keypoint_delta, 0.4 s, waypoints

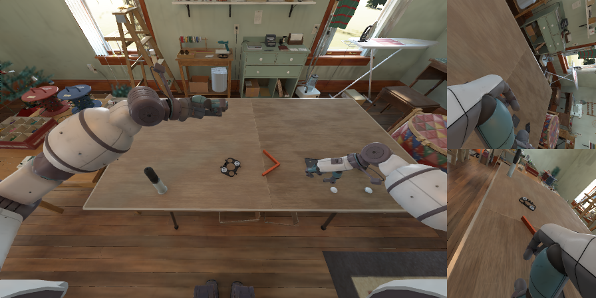R 474 672 366, 1 100 -1, -92 2 38, 26, tips 24 26 134, 25 90 135, 9 55 93. L 16 298 438, 100 -1 -1, -1 -71 -71, 26, tips 24 -26 134, 25 -90 135, 9 -54 93. Base. Head 0 50. Camera 1493, 0 77 64, 100 0 0

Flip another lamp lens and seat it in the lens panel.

R593507464492500498505499504t500500501i500500500m499500499 L500500500500503503500497497t500500499i500499500m500500499 B500500500 E500501
